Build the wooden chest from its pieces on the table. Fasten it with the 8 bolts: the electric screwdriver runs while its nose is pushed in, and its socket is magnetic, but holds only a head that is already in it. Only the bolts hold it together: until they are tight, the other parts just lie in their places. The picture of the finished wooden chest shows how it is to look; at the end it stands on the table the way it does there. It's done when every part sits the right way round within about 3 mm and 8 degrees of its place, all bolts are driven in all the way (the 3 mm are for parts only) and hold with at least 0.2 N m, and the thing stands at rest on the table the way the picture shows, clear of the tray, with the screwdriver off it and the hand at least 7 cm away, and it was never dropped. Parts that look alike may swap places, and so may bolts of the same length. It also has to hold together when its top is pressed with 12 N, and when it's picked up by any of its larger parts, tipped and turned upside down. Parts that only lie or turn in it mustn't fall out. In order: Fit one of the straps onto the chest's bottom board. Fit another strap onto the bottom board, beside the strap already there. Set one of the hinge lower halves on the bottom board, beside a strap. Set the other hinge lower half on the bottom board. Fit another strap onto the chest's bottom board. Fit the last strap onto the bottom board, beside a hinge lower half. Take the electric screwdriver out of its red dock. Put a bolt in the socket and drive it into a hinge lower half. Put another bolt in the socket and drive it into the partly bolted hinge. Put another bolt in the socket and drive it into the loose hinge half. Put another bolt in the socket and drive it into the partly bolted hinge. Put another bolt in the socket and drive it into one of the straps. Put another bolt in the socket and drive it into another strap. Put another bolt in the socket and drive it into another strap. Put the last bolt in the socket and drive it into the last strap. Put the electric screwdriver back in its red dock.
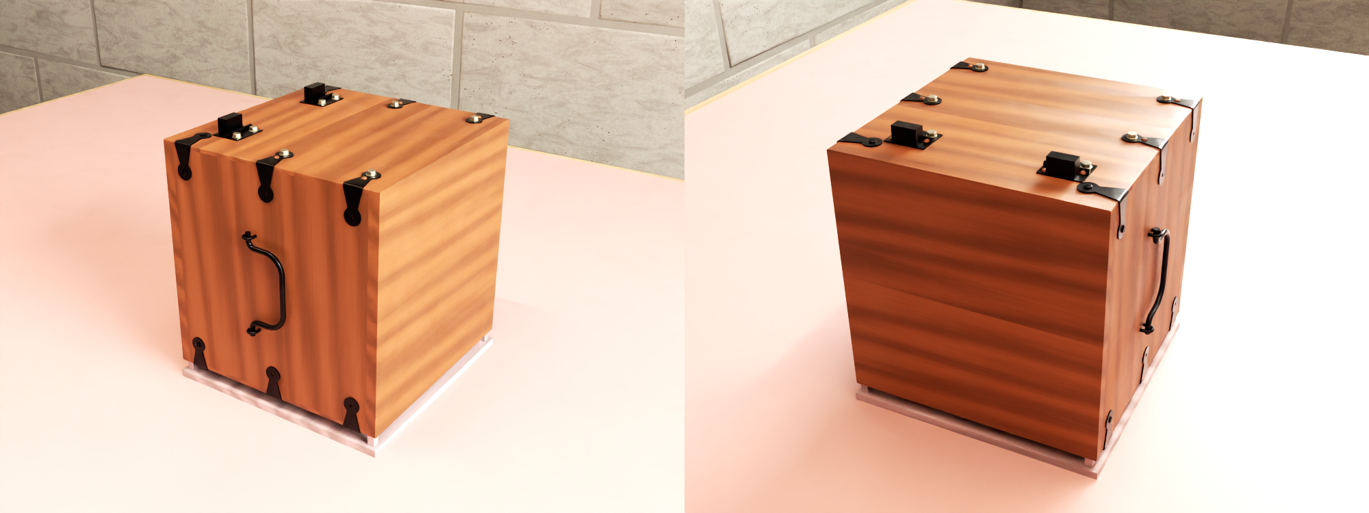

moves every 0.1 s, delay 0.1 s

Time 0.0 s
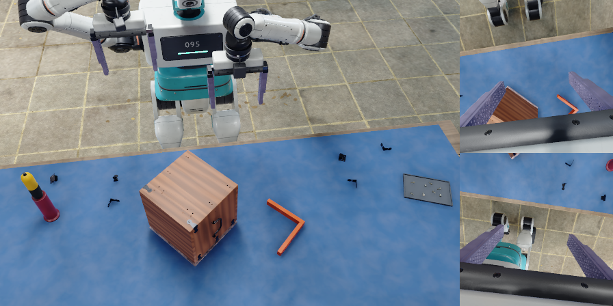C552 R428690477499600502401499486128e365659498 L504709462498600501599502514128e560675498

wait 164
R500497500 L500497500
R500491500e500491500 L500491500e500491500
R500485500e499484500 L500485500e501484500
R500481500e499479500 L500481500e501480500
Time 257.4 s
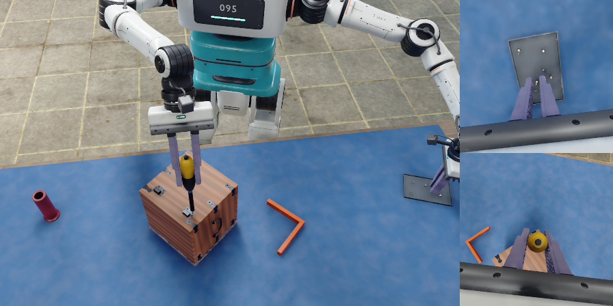C552 R477685376506590456401499485029e431639467 L662771428499600498524502597012e633671489

hold
L500500500
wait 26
R500500500
R499501499
R499502499
R500502499
R500502500
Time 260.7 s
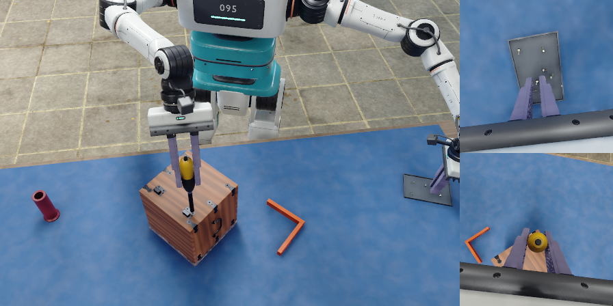C552 R477686375506590456401499485029e431639467 L662771428499600498524502597012e633671489

hold
R500500501
R501499501
R501499500
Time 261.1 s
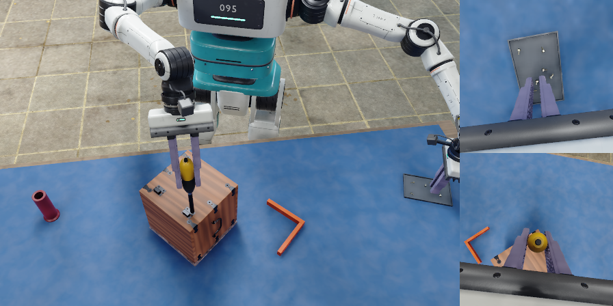C552 R477687375506590456401499485029e431639467 L662771428499600498524502597012e633671489

hold
R500501500
hold
hold
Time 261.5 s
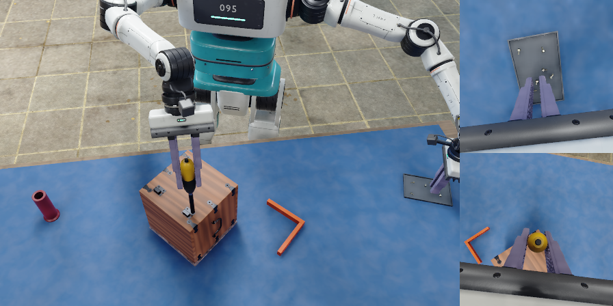C552 R477687375506590456401499485029e431639467 L662771428499600498524502597012e633671489

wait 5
R500500500
hold
R500501500
R500502501
R500503501
R500504500
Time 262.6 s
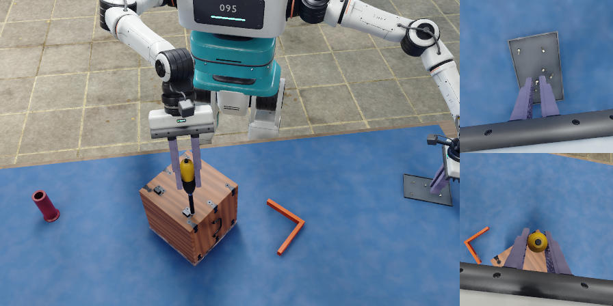C552 R477687375505590456401498485029e431640467 L662771428499600498524502597012e633671489

R500505500501500500500
R500506500
hold
hold
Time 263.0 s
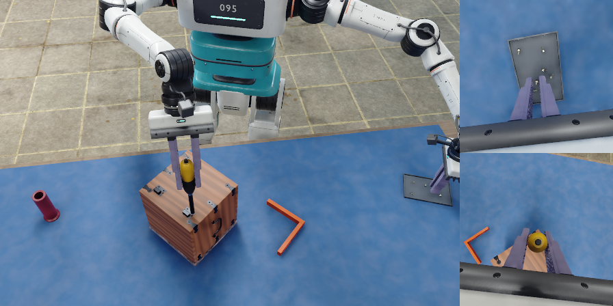C552 R477688375506589456401499485029e431640467 L662771428499600498524502597012e633671489

R500506500
hold
hold
hold
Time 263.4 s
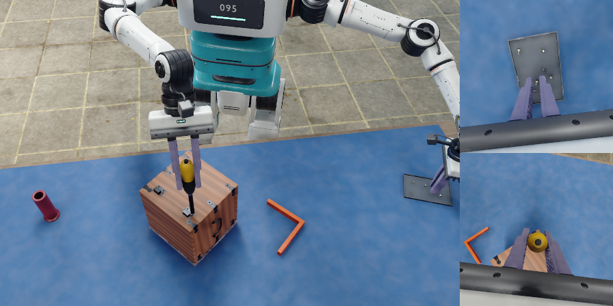C552 R477688375506589456401499485029e431640467 L662771428499600498524502597012e633671489

hold
hold
hold
hold
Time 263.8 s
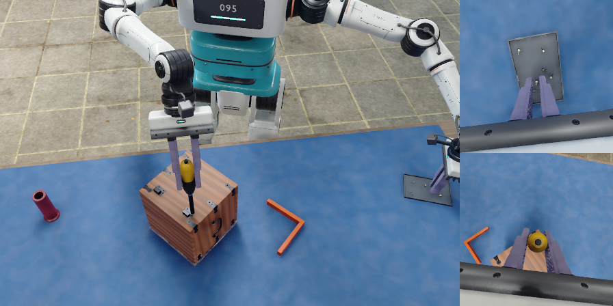C552 R477688375506589456401499485029e431640467 L662771428499600498524502597012e633671489

hold
R500506500
hold
R500506500
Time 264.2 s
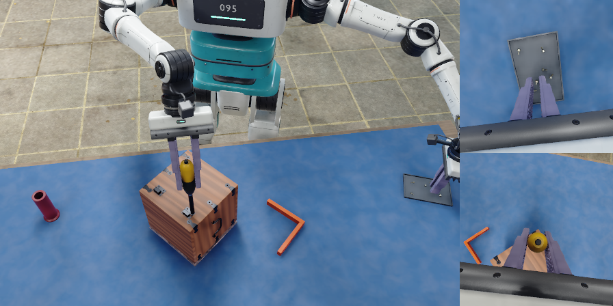C552 R477688375506589456401499485029e431640467 L662771428499600498524502597012e633671489

hold
R501506500
hold
R501506500
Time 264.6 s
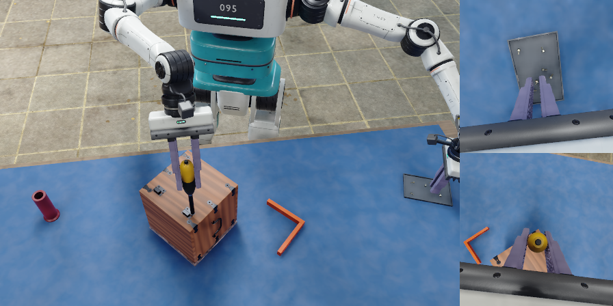C552 R477688375506589456401499485029e431640467 L662771428499600498524502597012e633671489

hold
R501507500
hold
hold
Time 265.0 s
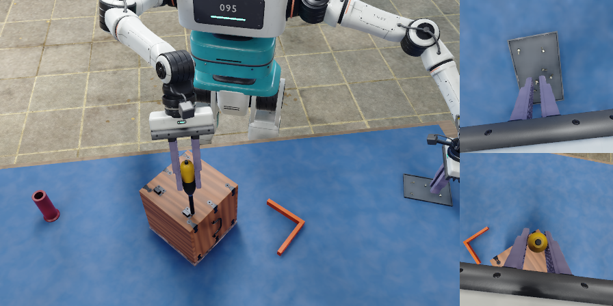C552 R477689375505590456401498485029e431640467 L662771428499600498524502597012e633671489

hold
hold
hold
hold
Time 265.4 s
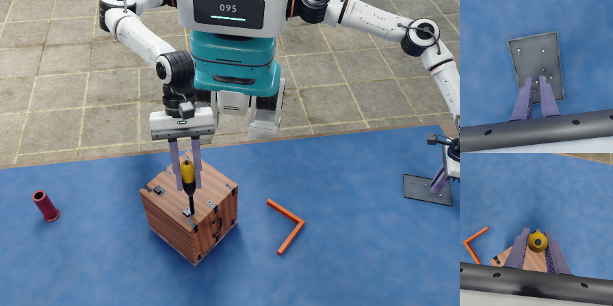C552 R477689375505590456401498485029e431640467 L662771428499600498524502597012e633671489

hold
hold
hold
hold
hold
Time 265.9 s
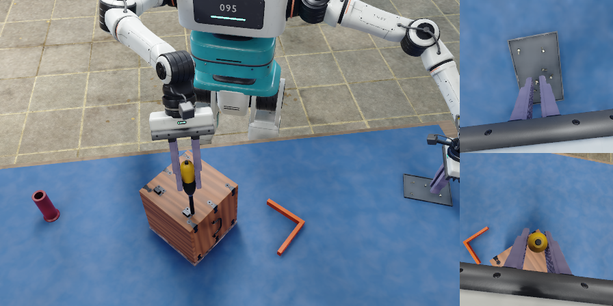C552 R477689375505590456401498485030e431640467 L662771428499600498524502597012e633671489

hold
hold
hold
hold
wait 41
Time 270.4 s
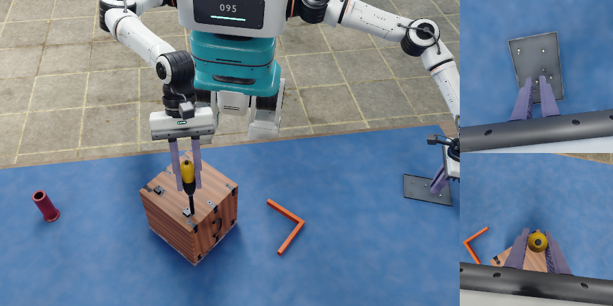C552 R477689375505590456401498485030e431640467 L662771428499600498524502597012e633671489

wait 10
R501504500 L500501499
R501501500 L500503500
R501496501 L500506500
R501489501 L501508500500499501500
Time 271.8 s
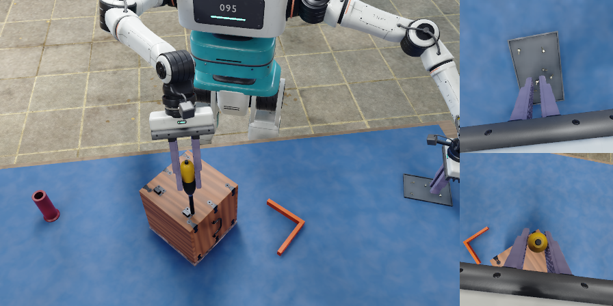C552 R477688375505590456401498485030e431640467 L662771428499600498524502597012e633671489

R501478508501503500500 L501508500
R503470520502509500500 L500506500500500500500
R504475532502514500500e495475511 L499504500
R504485541502518500500 L500503500
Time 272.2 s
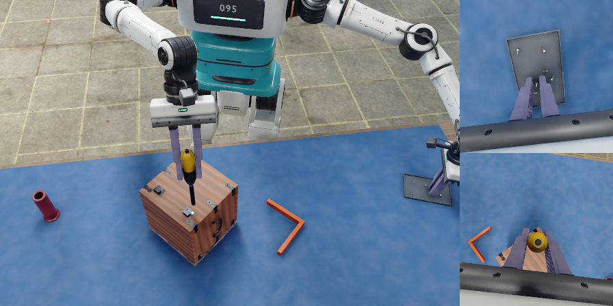C552 R478680379503590457400499491030e432635469 L662775428498600498524502597012e632673487

R503493546502520500500
R504498546502521500500
R504500546502521500500
R505502546501521500500
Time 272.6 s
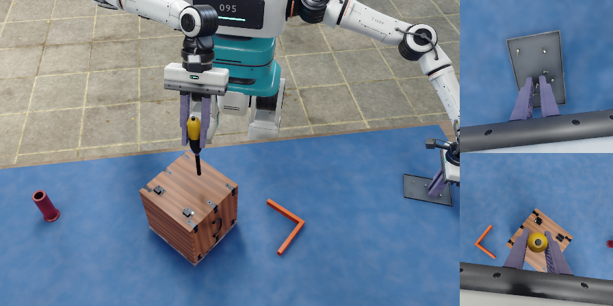C552 R479676398491591460402499521030e428625474 L662775428498600498524502597012e631673487

R505503546500521500500e505483510
R505504546500521501500
R505504542500520501500
R505504535499516501500
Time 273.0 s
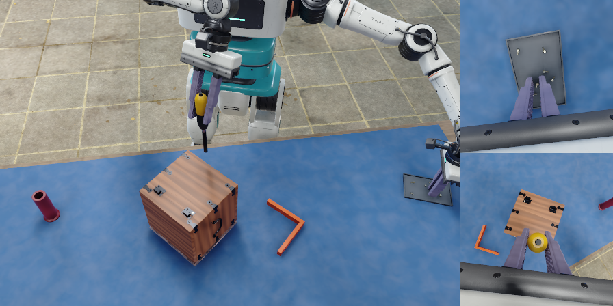C552 R482677419478591464414499550030e430618478 L662775428499600499524502597012e631673487

R504503526499512501500
R503502517500508500500
R502501509500504500500
R501500503
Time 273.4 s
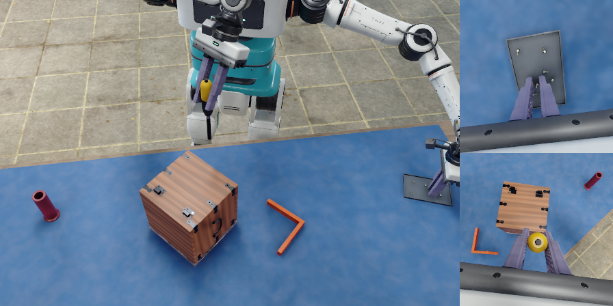C552 R483679431471590468425499566030e433615480 L662775428498600498524502597012e631673487

hold
hold
hold
hold
hold
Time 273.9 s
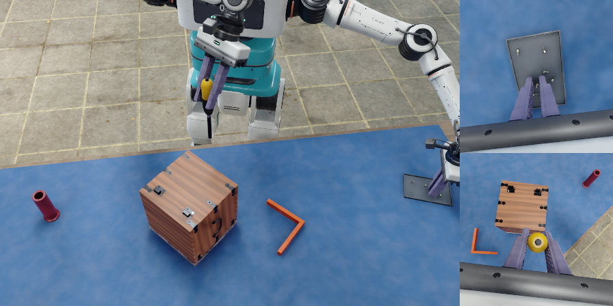C552 R483679431470590468426499567030e433615480 L662775428499600499524502597012e631673487

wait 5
L501502500500500500497
L501502500500500500497
hold
hold
L500502500500500500497
hold
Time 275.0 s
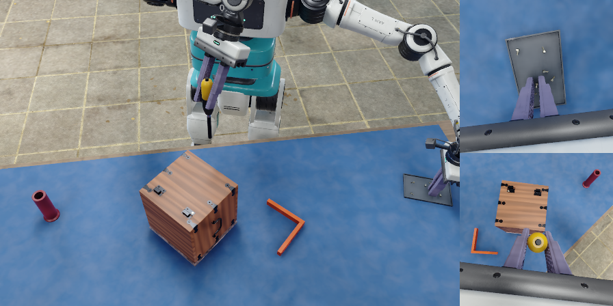C552 R483679431470590468426499567030e433615480 L662775428499600499524502597010e631673487

L500502500500500500497
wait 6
L500501500
L500499500
L496496499
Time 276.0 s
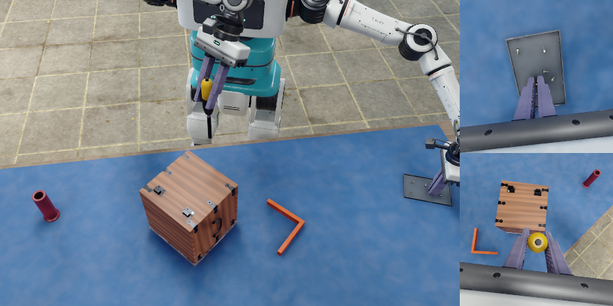C552 R483679431470590468426499567030e433615480 L662775428499600499524502597006e631673487

L490493497
L486495496
L485501497
L489504499
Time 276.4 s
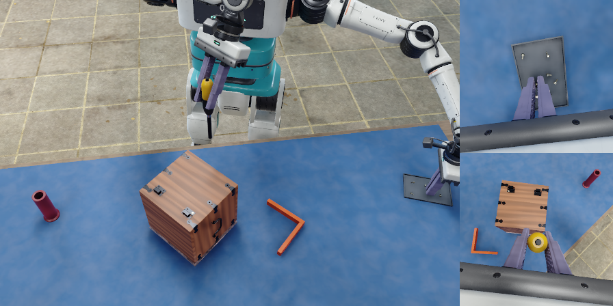C552 R484679431470590468426499567030e433615480 L658773427499600499524502597006e632672489

L496505500
hold
L500502501
hold
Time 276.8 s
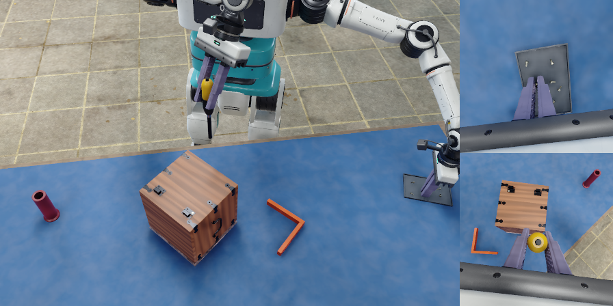C552 R484679431470590468426499567030e433615480 L655775427499600499523502597006e632672489

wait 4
L500500500500500500506
hold
hold
hold
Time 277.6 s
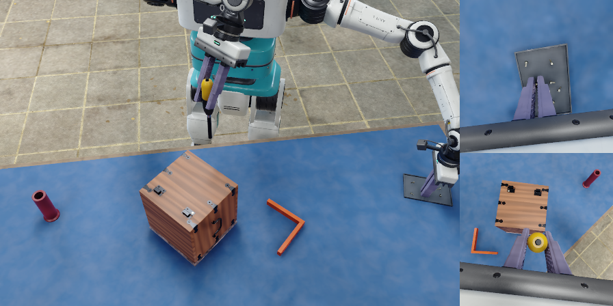C552 R484679431470590468426499567030e433615480 L655775427499600499524502597006e632672489

hold
hold
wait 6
L500499500
L501494500500501500500
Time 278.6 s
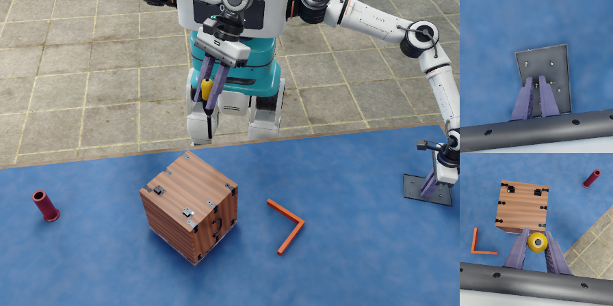C552 R484679431470590468426499567030e433615480 L655775427499600499524502597012e632672489

L504489499500503500497
L509490496500508500500
L512494495500511500500
L508497496500508500500
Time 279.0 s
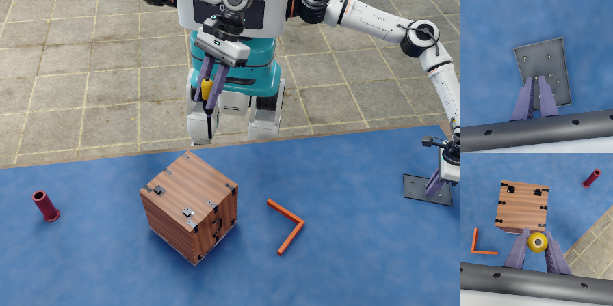C552 R484679431470590468426499567030e433615480 L658771426499600499532502595008e632671489

L503499499
hold
hold
hold
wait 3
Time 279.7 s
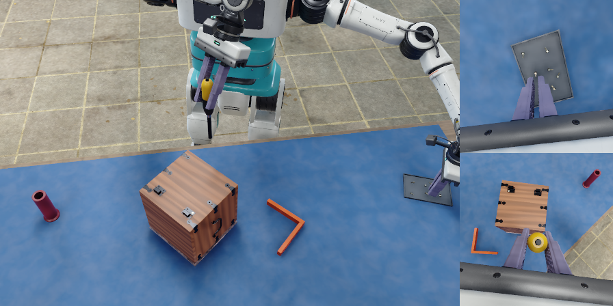C552 R484679431470590468426499567030e433615480 L659771426499600499536502593008e632672487

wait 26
L500500500500501500500
L500502500500505500500
L500505499500508500500
L500507499500508500500
L500508499500506500500
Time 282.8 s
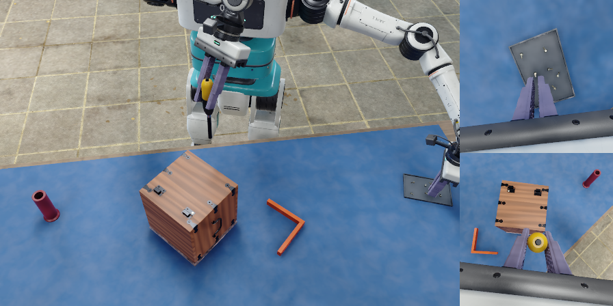C552 R484679431470590468426499567030e433615480 L660772425499600499542502591008e631673487

L500507500500503500500
L500505500
L500503500
hold
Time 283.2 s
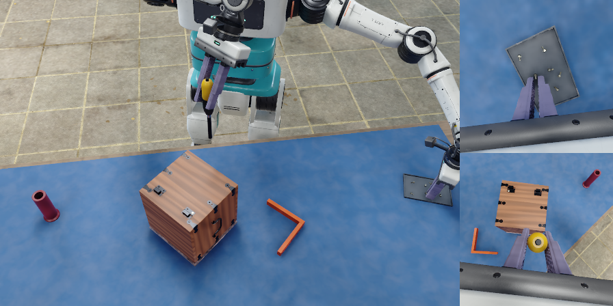C552 R484679431470590468426499567030e433615480 L659775425498600499548502588008e630674485

L500501500
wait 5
L500501500500500500492
hold
hold
hold
hold
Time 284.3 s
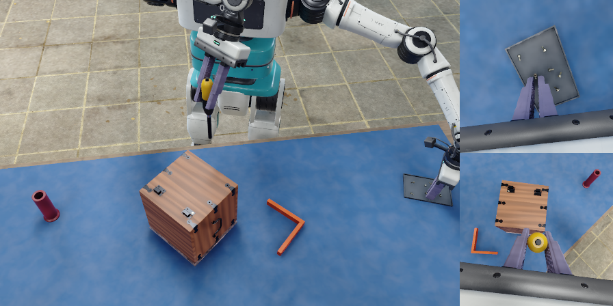C552 R484679431470590468426499567030e433615480 L659775425499600499547502588008e630674485

hold
hold
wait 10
L500499500
L500495501
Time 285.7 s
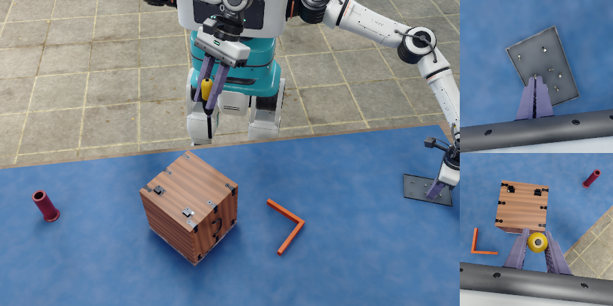C552 R484679431470590468426499567030e433615480 L659775425499600499547502588002e630674485

L495486501500500502500
L486477501501500504500
L472475502502499506500
L459478501503499509500
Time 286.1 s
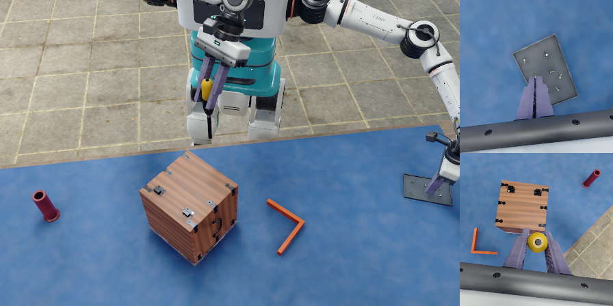C552 R484679431470590468426499567030e433615480 L655768426495600500547503588002e632671488

L451482501504499511500
L448485502505499512500
L448486502505499512500
L448486502505498512500e499496496
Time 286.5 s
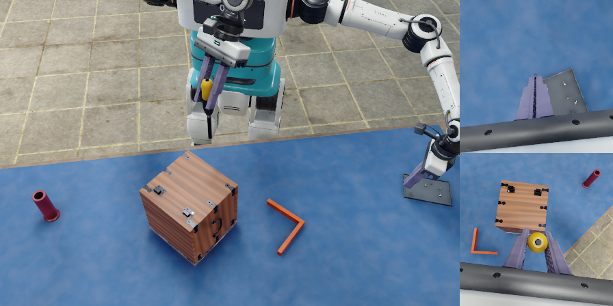C552 R484679431470590468426499567030e433615480 L633760426479598505545505589002e634669491

L448487502505498511500
L448488501505499511500
L449488501505499512500
L450487502505499512500
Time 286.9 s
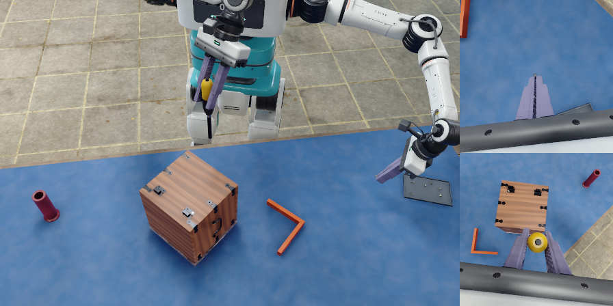C552 R484679431470590468426499567030e433615480 L610753427463592512542505590002e633668489

L449487502504499511500
L448487502504498511500
L448488501505498512500
L448489501505499512500e494501488
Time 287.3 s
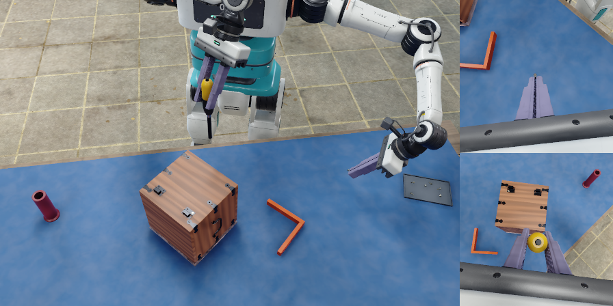C552 R484679431470590468426499567030e433615480 L587747428448584517539506592002e632669487

L448489503505499511500
L449487503505499511500
L449488503505499511500
L449489503504499511500
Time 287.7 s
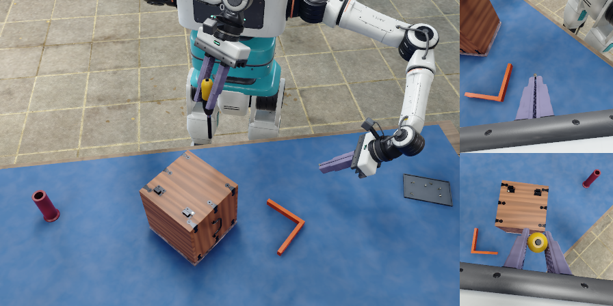C552 R484679431470590468426499567030e433615480 L564742428434572522537505593002e629670482

L449488502504499511500
L449488502505499511500e490506485
Re500500502 L449489502505499510500
L449489502505499510500
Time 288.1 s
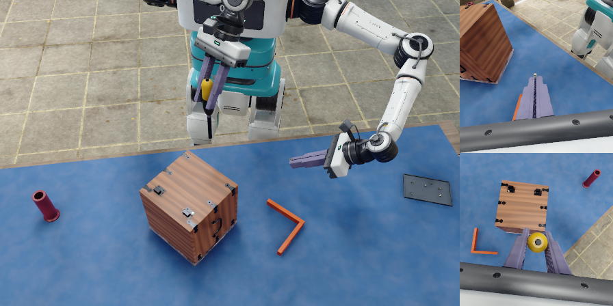C552 R484679431470590468426499567030e433615480 L541737429423559526535504594002e625673476

L450488503505499510500
L450488502505498510500
L450487502504499510500
L450487503504499510500
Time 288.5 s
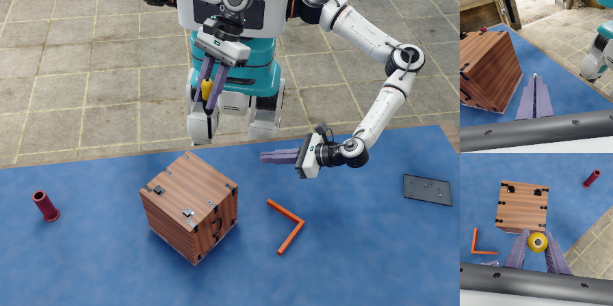C552 R484679431470590468426499567030e433615480 L519731430415544529534501594002e618677468

L451487503504499510500
L451487503504499509500
L454488505504499507500
L460488507503499506500e483506489
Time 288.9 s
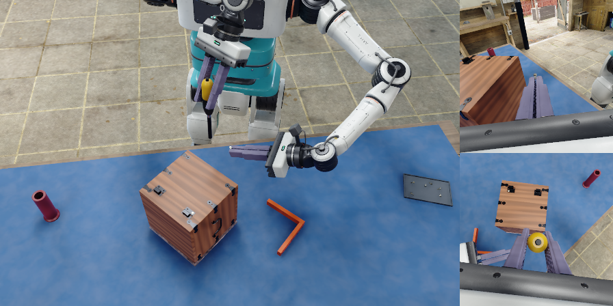C552 R484679431470590468426499567030e433615480 L497725431410530531533500594002e609683462

L472490507
L485494505
L493498503
L496499501
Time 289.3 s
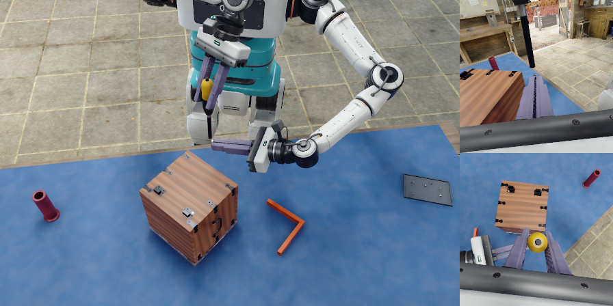C552 R484679431470590468426499567030e433615480 L486722434409526531532499595002e604685458

hold
hold
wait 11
R500501501
R501502501
